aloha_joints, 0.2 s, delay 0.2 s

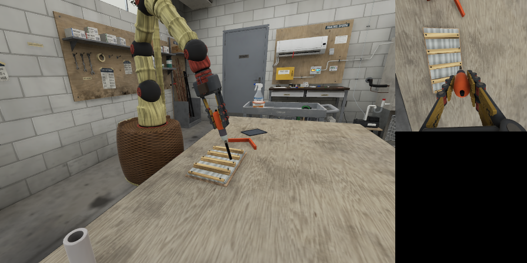R joints 25 -9 32 110 20 34 54, 499 -165 965, 31 6 -95, 95 -9 30, 34. Torso joints 141. Base. Camera 712 -817 1141, -41 86 -29, 91 42 -3
[0.443, -0.153, 0.564, 1.911, 0.342, 0.590, 0.945, 0.25, 0.141, 0.000, 0.000, 0.000]

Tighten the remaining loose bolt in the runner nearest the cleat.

[0.425, 0.090, 0.448, 1.666, 0.056, 0.873, 1.191, 0.18, 0.141, 0.000, 0.000, 0.000]
